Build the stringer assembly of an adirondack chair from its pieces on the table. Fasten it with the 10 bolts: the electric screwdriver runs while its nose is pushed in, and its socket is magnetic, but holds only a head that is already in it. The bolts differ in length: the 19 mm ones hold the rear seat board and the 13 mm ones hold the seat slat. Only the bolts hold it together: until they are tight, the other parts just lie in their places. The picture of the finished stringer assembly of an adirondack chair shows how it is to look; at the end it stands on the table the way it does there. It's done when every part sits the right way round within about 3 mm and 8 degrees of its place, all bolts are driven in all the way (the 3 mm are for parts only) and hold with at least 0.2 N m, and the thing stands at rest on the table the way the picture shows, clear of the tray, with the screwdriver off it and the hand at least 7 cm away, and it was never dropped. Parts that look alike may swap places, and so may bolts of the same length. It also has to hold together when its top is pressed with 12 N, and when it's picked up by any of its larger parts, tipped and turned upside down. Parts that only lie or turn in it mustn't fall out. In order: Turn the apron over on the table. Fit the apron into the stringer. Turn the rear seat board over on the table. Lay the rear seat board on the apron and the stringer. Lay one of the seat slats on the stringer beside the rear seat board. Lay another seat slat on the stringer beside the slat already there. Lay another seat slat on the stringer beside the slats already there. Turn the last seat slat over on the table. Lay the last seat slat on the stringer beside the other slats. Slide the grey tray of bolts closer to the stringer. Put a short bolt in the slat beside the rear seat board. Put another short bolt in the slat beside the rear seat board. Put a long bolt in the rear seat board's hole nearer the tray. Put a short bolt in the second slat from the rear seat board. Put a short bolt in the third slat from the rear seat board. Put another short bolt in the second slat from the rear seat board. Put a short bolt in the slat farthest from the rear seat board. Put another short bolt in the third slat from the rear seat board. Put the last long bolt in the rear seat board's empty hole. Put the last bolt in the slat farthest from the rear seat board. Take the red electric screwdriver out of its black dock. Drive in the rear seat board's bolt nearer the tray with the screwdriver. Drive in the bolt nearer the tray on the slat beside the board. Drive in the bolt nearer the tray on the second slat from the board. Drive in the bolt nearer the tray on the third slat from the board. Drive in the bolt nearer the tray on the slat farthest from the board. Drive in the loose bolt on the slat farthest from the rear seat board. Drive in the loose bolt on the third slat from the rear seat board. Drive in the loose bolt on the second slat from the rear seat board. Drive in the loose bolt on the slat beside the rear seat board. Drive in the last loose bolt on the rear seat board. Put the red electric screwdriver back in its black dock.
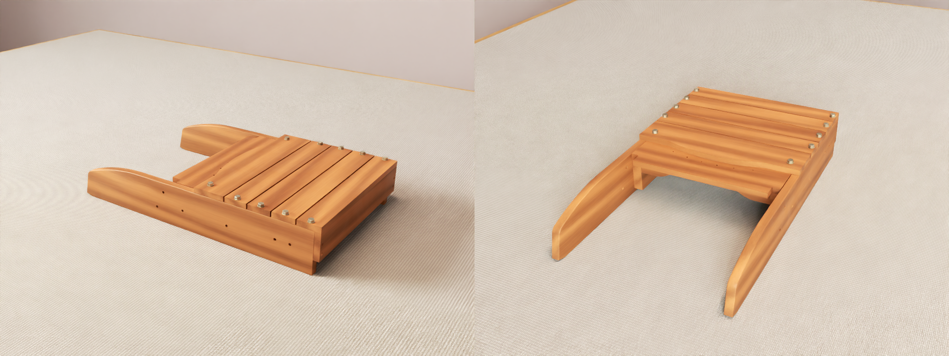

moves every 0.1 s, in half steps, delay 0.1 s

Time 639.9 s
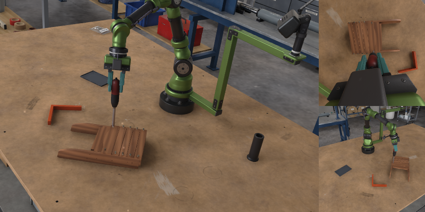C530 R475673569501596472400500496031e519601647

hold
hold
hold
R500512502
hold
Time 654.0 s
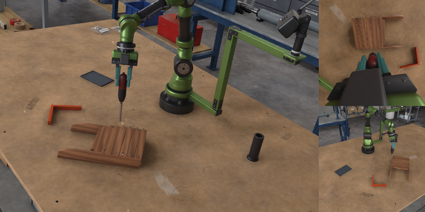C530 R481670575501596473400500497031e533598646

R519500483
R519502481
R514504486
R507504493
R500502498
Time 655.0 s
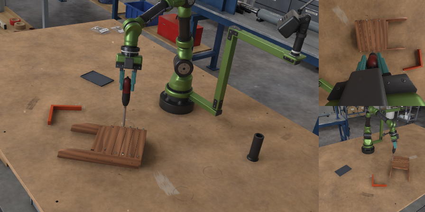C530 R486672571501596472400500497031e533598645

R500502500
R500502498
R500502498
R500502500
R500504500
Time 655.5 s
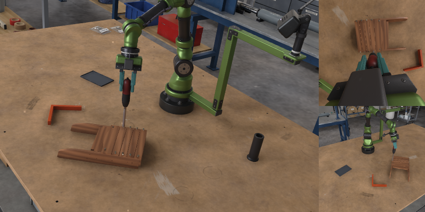C530 R486672570501596472400500497031e532598645

R500506500
R500508500
hold
R500506502
hold
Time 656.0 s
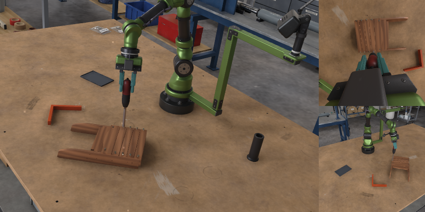C530 R486673570501596472400500497031e532598645

hold
hold
hold
hold
R502506500
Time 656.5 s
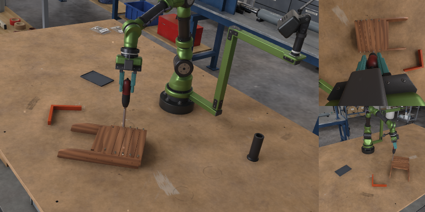C530 R486673570501596472400500497031e532598645

R502508500
hold
R500510502
R500512502
R500512500
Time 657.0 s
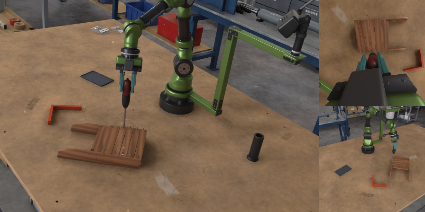C530 R486673570501596472400500497031e532598645

hold
R500510500
hold
hold
hold
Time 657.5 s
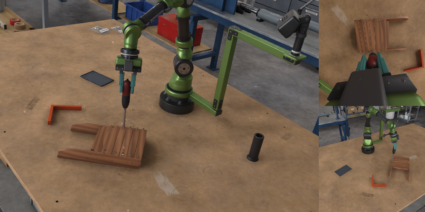C530 R486674570501596473400500497031e531598645

R500510500
hold
R500510502
hold
R500510502
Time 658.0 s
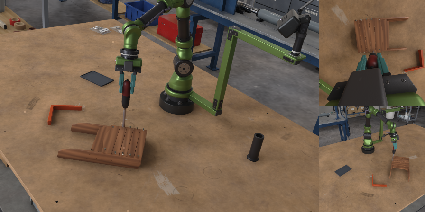C530 R486674570501596472400500497031e531598645

hold
R500512500
hold
hold
hold
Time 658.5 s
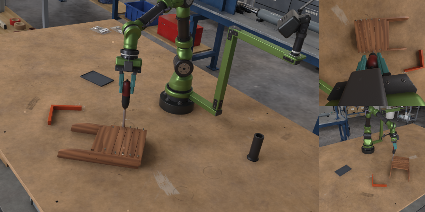C530 R486674570501596473400500497031e531598645

R502512500
hold
hold
hold
R500512502
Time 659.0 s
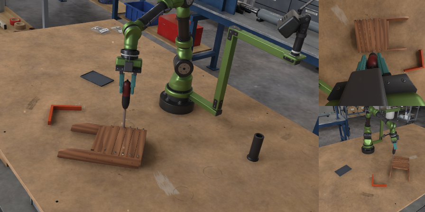C530 R486674570501596473400500497031e531598645

hold
R502512500
hold
R502512500
hold
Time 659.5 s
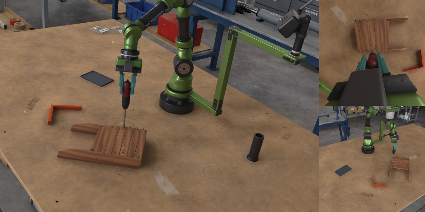C530 R486675570501596473400500496031e531598645

R502512502
hold
hold
hold
hold
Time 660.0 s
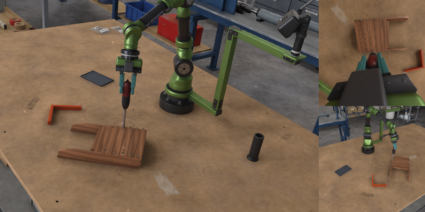C530 R486675570500596472400499496031e532598645

hold
hold
hold
hold
hold
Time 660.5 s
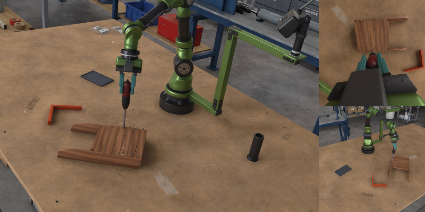C530 R486675570500596472400499497031e532598645

hold
hold
hold
hold
hold
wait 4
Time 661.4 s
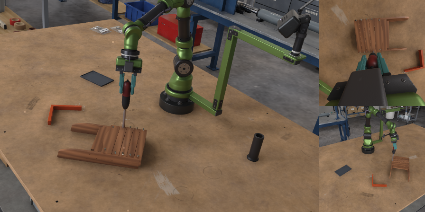C530 R486675570500596472400499497031e532598645

hold
hold
hold
hold
R504510501502500500500
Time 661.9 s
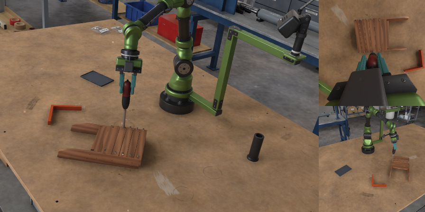C530 R486675570500596472400499497031e532598645

R506504501502500502500
R520502503500500512500
R538504504500500526500
R550508502501500535500
R554512503500500536500
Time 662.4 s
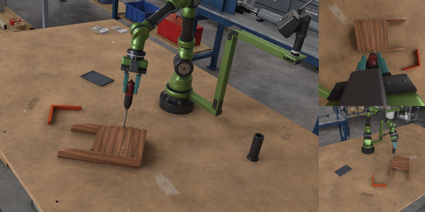C530 R493675571484595472402482497031e547597646

R552514504501500535500
R548518504499500532500
R536514502500500524500e570518503
R520508501502500512500
R508500501501500504500
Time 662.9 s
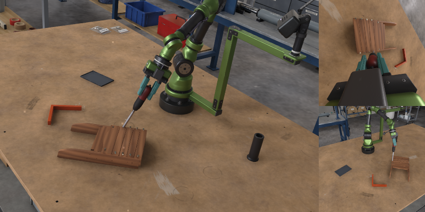C530 R503677571460587471410457497031e568601648

R506492501
R502482500501500496500
R498476502499500494500
R489478502500500488500
R477482502501500482500
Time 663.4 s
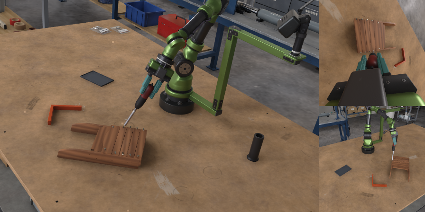C530 R504674571463588471408460497031e566601649

R467484503502500474500
R459484504503500470500
R454484507501500468500
R456484509499500467500
R464490508500500474500
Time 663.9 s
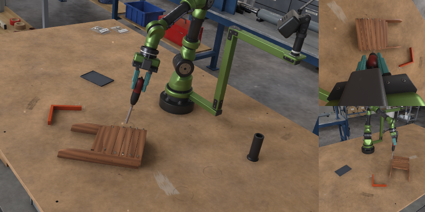C530 R494670573488595473401487496031e547597647

R473500504501500480500
R484502501500500488500
hold
hold
hold
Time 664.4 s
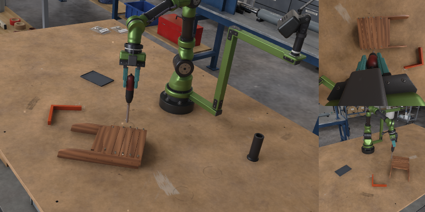C530 R489670574501596473400500496031e539597646

hold
R500500500
hold
hold
R500498500
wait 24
R505500497
R512500490
R519502485
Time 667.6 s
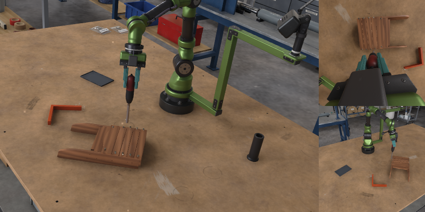C530 R490670573501596473400500496031e539597646

R519502481
R515502484
hold
R500502498
R500502500
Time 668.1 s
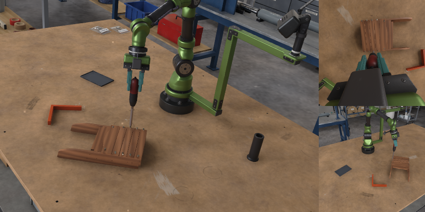C530 R493671570501596473400500496031e538598645

R502502500
R502502502
R502504502
R500504500
R498502498
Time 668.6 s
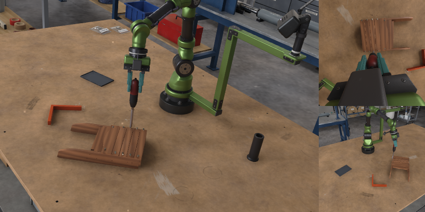C530 R493672570501596473400500496031e538597645

R498502498
R498504500
R498506500
R498508502
R498508502
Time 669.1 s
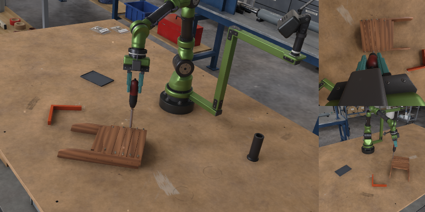C530 R493672570501596473400500496031e537598645

R500508502
R500510502
hold
hold
hold
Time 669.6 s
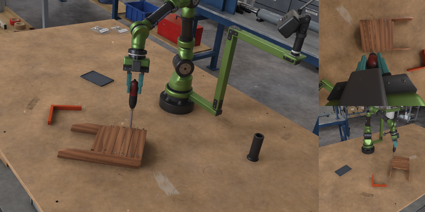C530 R493673570501596473400500496031e538598645

hold
hold
hold
R500506502
R500508502
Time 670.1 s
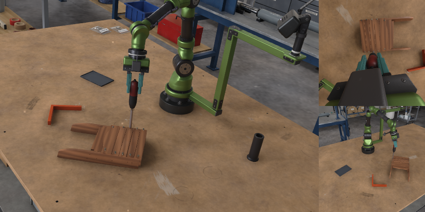C530 R493673570501596472400500496031e538598645

R500508502
R500510502
R502512502
R502512502
R500510502
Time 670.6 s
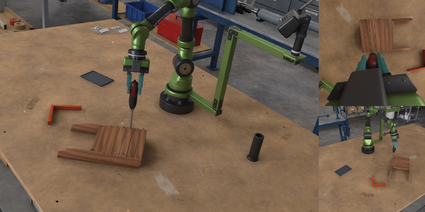C530 R493674570501596472400500496031e538598645

hold
R500510502
hold
R500510500
hold
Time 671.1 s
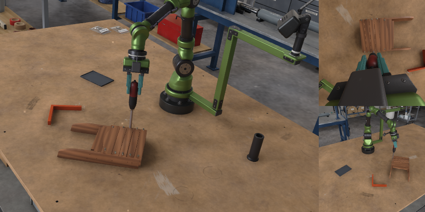C530 R493674570501596473400500496031e537598645

hold
R500512502
hold
hold
hold
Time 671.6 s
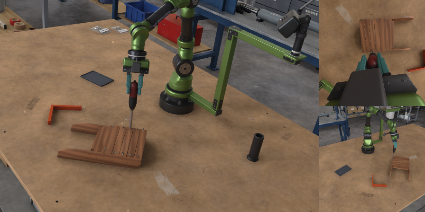C530 R492674570501596473400500496031e537598645

hold
R500510500
hold
R500510500
hold
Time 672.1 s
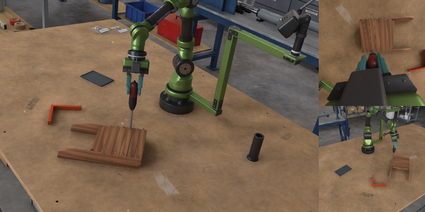C530 R492674570501596473400500496031e537598645

hold
hold
R502510500
hold
R502510500
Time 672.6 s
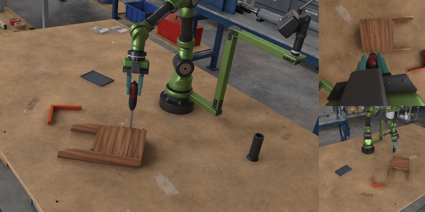C530 R493675570501596473400500496031e537598645

hold
R502512500
hold
hold
R500512502
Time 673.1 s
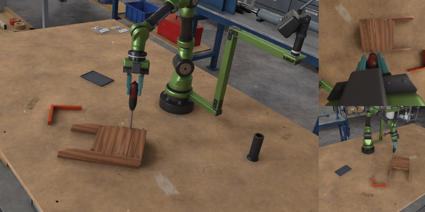C530 R493675570501596473400499496031e537598645

hold
hold
hold
hold
hold
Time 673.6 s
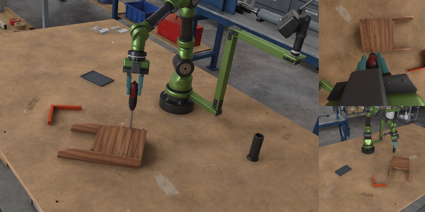C530 R493675570501596473400500496031e537598645

hold
hold
hold
hold
hold
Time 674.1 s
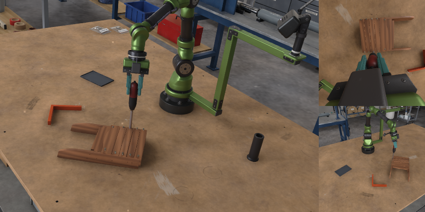C530 R493675570501596473400500496031e537598645

hold
hold
hold
hold
hold
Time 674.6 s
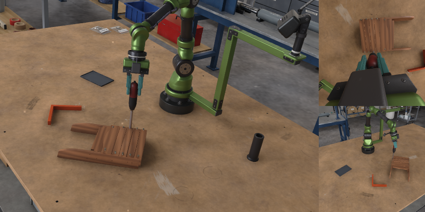C530 R493675570501596473400500496031e537598645

hold
hold
hold
hold
hold
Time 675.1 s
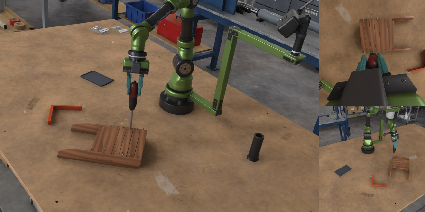C530 R493675570501596473400500496031e537598645

hold
hold
hold
R504510501
R506504501500500502500
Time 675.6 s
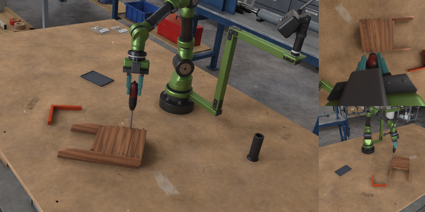C530 R493675570501596473400500496031e537598645

R518502499500500510500
R536504500498500524500
R549508500499500532500
R551512500499500534500
R550516502499500534500e591514515
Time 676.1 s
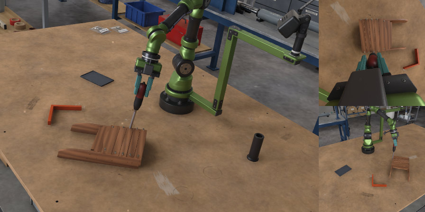C530 R502675570479594473403477497031e554598648

R550518504497500534500
R540516504498500528500
R524510502499498516500
R510502500499500506500
R504494501
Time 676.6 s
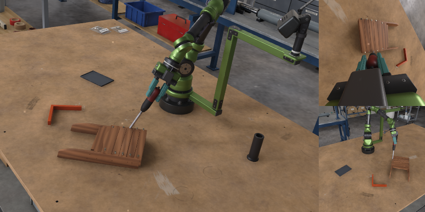C530 R511677570459587471410457497031e570602651

R502484500500500498500
R500478500501500494500
R492478501500500488500
R479480503501500482500
R469482503502500476500
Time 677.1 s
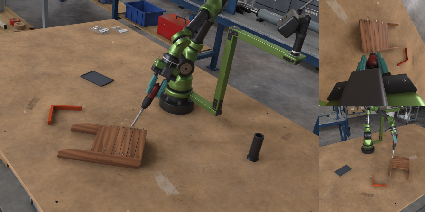C530 R508672571470591472405468497031e566601652

R463482504502500472500
R458482508501500468500
R456484509499500467500
R460492510500500472500
R468500509500500478500
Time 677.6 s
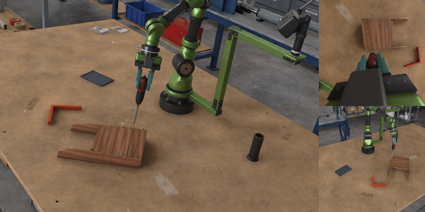C530 R498669573495596473400494496031e548597648

R481504507500500486500
hold
hold
R500498500
hold
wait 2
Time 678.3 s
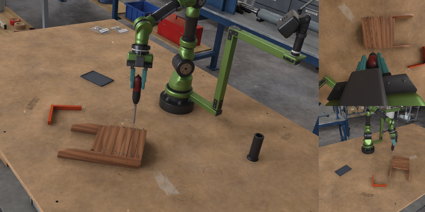C530 R495670574501596473400500496031e544597647

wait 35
R505498495
R514500486
R519502481
R519504481
R512504488
R507504495
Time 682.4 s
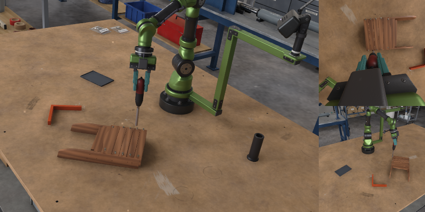C530 R499671570501596473400500497031e543597647

R502502498
R500502500
hold
R500502500
R500502500
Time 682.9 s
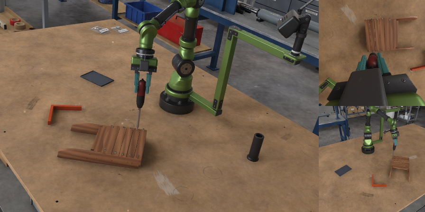C530 R500671569501596473400500496031e543597646

R500504502
R500504500
hold
R500500498
R500504500
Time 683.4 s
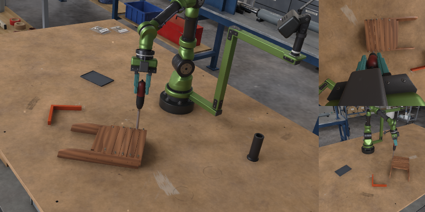C530 R499672569500596472400499497031e543597646

R500504500
R500506500
R500508500
hold
hold
